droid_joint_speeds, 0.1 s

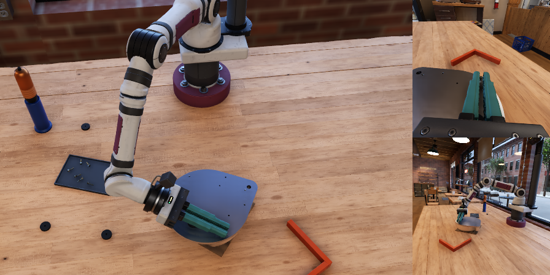R joints 28 69 76 50 91 10, 520 -17 80, 41 86 -31, 90 -44 -2, 6. Camera 985 -111 954, -64 8 -77, 12 99 0

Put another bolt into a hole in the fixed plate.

[0.00, 0.01, -0.02, 0.00, 0.00, 0.01, 0.96]
